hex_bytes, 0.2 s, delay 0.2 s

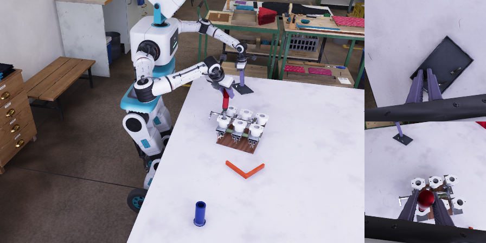R 245 773 1426, 41 79 46, 75 0 -66, 34. L 440 1025 2043, 13 99 -4, -31 0 -95, 11. Base. Camera 1041, 1 55 83, 100 -2 0

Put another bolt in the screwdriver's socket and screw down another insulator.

7F780B80B800800800FF87F87FF7FE800800800FFF800800800
